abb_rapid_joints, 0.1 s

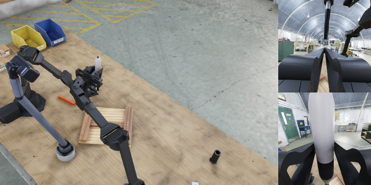R joints 86 24 52 -85 74 -104, 292 42 445, 97 22 -1, 22 -97 0, 32. L joints 49 6 129 143 69 28, 279 47 265, 9 -96 28, -100 -9 4, 2. Camera -453 -778 1339, 59 43 -69, 66 -74 10
T_ROB_R: MoveAbsJ [85.9,24.1,52.4,-85.2,73.7,-104.2], vmax, fine, tool0;
T_ROB_R: g_MoveTo 32.0;
T_ROB_L: MoveAbsJ [48.8,6.2,128.8,143.2,69.2,28.3], vmax, fine, tool0;
T_ROB_L: g_MoveTo 1.8;

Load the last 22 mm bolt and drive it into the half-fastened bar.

T_ROB_R: g_MoveTo 22.0;
T_ROB_L: MoveAbsJ [48.8,5.6,128.5,143.0,68.9,28.7], vmax, fine, tool0;
T_ROB_L: g_MoveTo 0.0;
